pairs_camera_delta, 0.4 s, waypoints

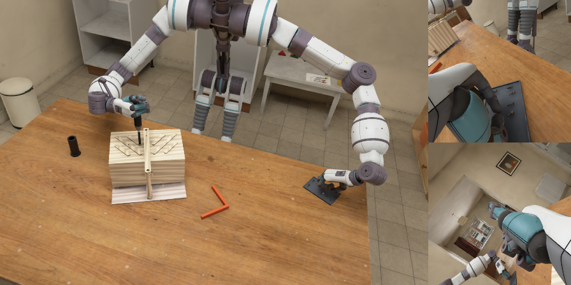R -237 -160 1353, 95 -20 24, 31 58 -75, 0, tips 84 117 98, 32 51 83, 7 44 70. L 519 216 1533, -6 68 73, 88 38 -27, 0, tips 24 -46 133, 27 -71 135, 8 -54 93. Base. Camera 1150, 8 -75 -65

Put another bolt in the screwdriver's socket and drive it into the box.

R: position x=-1 y=+2 z=+1 rotation rx=+0.5 ry=+0.6 rz=-0.5 thumb thumb_x=-1 thumb_y=+0 thumb_z=+1 index index_x=+0 index_y=+1 index_z=-4 middle middle_x=+0 middle_y=+5 middle_z=-2 | L: position x=-2 y=+1 z=+16 rotation rx=+0.5 ry=-4.1 rz=-3.7 thumb thumb_x=+0 thumb_y=+0 thumb_z=+0 index index_x=+0 index_y=+0 index_z=+0 middle middle_x=+0 middle_y=-1 middle_z=-1
